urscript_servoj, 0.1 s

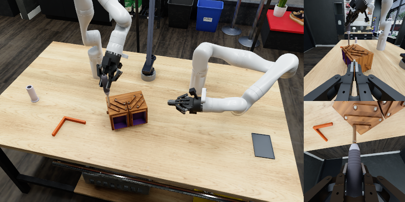R joints 26 12 -35 113 58 57 74, 447 -103 299, 65 -14 -75, 23 97 1, 29. L joints -71 82 -69 116 -9 47 114, 401 219 196, 0 -99 -13, -100 -1 0, 2. Camera 1250 296 1046, -69 -15 -70, -22 98 1
servoj([0.4473, 0.2041, -0.6043, 1.9780, 1.0076, 1.0033, 1.2993]) # right
rq_move(170) # right
servoj([-1.2385, 1.4278, -1.2018, 2.0189, -0.1589, 0.8163, 1.9818]) # left
rq_move(250) # left

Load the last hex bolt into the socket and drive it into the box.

servoj([0.4338, 0.1744, -0.6157, 1.9247, 0.9459, 1.0403, 1.3812]) # right
rq_move(255) # right
rq_move(255) # left
